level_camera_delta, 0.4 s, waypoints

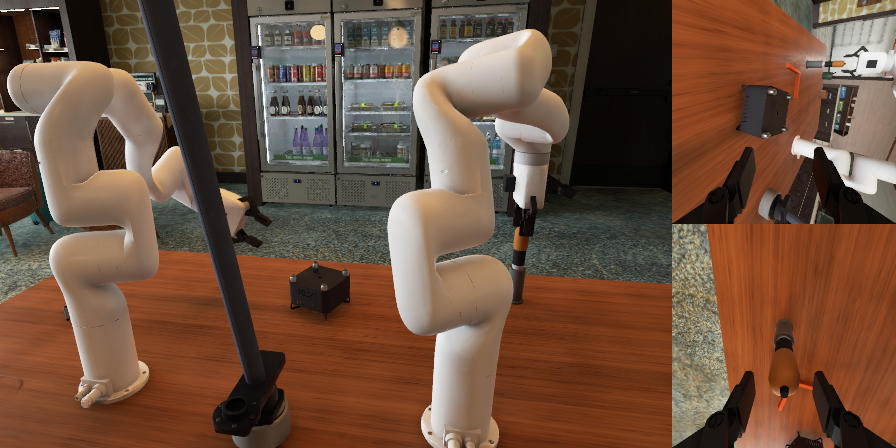R 450 369 1039, -1 100 1, -14 0 -99, 60. L -209 393 1089, 86 47 -22, 45 -88 -12, 60. Camera 582, -1 33 94, 100 2 0

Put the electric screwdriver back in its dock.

R500455500500500500500 L500500500
